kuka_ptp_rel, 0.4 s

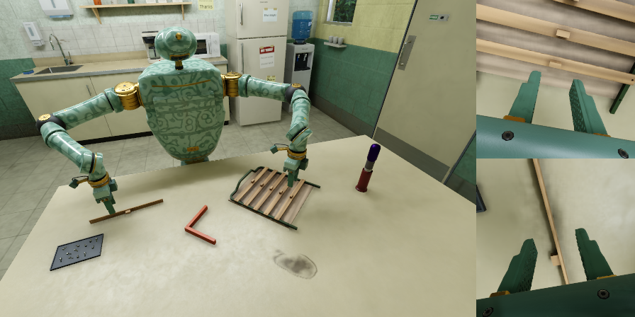R joints 82 69 -88 111 -130 93 96, 443 -350 55, -1 0 -100, -99 -16 1, 45. L joints 99 53 -97 82 120 -96 100, 563 360 107, 0 -1 -100, -66 75 -1, 34. Torso joints 256. Base. Camera 1198 -11 692, -81 19 -55, 25 97 -3

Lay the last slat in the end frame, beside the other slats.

R: PTP_REL {A1 -3.79, A2 -1.78, A3 -0.54, A4 -3.65, A5 -0.67, A6 -4.48, A7 0.92}
R: GRIP(37.2)
L: PTP_REL {A1 0.61, A2 0.25, A3 0.07, A4 0.46, A5 0.56, A6 -0.80, A7 0.53}
